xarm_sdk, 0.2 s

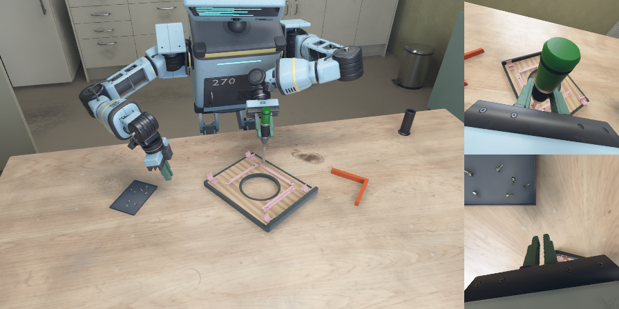R 496 -310 67, 1 25 -97, -95 31 8, 9. L 466 32 169, 82 -7 -56, -9 -100 0, 31. Base. Camera 1480 -264 876, -79 14 -60, 18 98 -1
right.set_servo_cartesian([496.0, -310.0, 67.4, 175.5, 13.9, -109.1])
right.set_gripper_position(71)
left.set_servo_cartesian([465.8, 31.9, 169.3, -180.0, -55.7, -5.2])
left.set_gripper_position(239)
base.move(0.0, 0.0, 0.0)

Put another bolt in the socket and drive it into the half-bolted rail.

right.set_servo_cartesian([494.9, -328.7, 64.4, 179.9, 11.1, -89.9])
right.set_gripper_position(74)
left.set_servo_cartesian([465.5, 31.8, 169.9, -180.0, -55.8, -5.2])
left.set_gripper_position(0)
base.move(0.1, 0.2, 0.0)
